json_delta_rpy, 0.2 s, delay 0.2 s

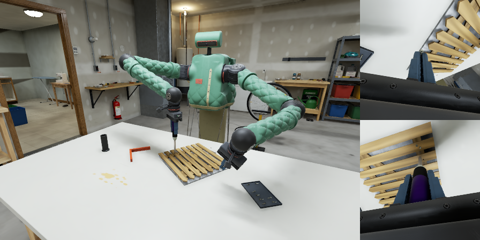R 728 55 168, 0 0 -100, -56 -83 0, 30. L 827 375 88, -32 -39 -86, -18 -87 46, 2. Base. Camera 1536 540 539, -83 -46 -31, -48 88 0

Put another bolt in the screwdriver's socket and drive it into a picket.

{"right": {"position": {"x": -0.2, "y": -0.3, "z": -0.3}, "grip": 0.18}, "left": {"position": {"x": 0.6, "y": -21.6, "z": -1.8}, "rotation": {"roll": -8.4, "pitch": -6.5, "yaw": -13.4}, "grip": 0.04}}
